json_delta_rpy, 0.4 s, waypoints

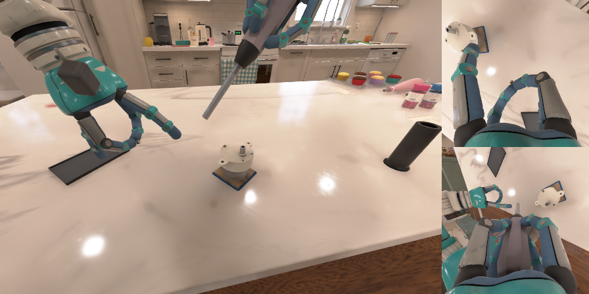R 440 -86 269, -17 62 -76, -62 -67 -41, 25, tips 0 -17 122, 19 0 122, 0 21 121, -19 0 122. L 395 115 117, 0 -33 -94, -99 16 -5, 0, tips 0 5 111, 75 0 122, 0 -5 111, -76 0 122. Base. Head -5 35. Camera 165 -7 266, 81 -7 -58, -8 -100 0

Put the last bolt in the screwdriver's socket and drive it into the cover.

{"right": {"position": {"x": 4.7, "y": 1.8, "z": 12.4}, "rotation": {"roll": 8.5, "pitch": 2.5, "yaw": 0.2}, "grip": 0.08, "thumb": {"thumb_x": 0.0, "thumb_y": 28.3, "thumb_z": -20.3}, "index": {"index_x": -40.8, "index_y": 0.0, "index_z": -34.8}, "middle": {"middle_x": 0.0, "middle_y": -39.5, "middle_z": -32.5}, "ring": {"ring_x": 40.1, "ring_y": 0.0, "ring_z": -34.3}}, "left": {"position": {"x": 0.9, "y": -7.1, "z": -0.3}, "rotation": {"roll": -15.5, "pitch": 0.1, "yaw": -0.1}, "thumb": {"thumb_x": 0.0, "thumb_y": -6.4, "thumb_z": -5.0}, "index": {"index_x": -0.1, "index_y": 0.0, "index_z": 0.1}, "middle": {"middle_x": 0.0, "middle_y": 10.0, "middle_z": -7.7}, "ring": {"ring_x": -0.1, "ring_y": 0.0, "ring_z": -0.2}}, "head": {"pan": 0.2, "tilt": 0.0}}
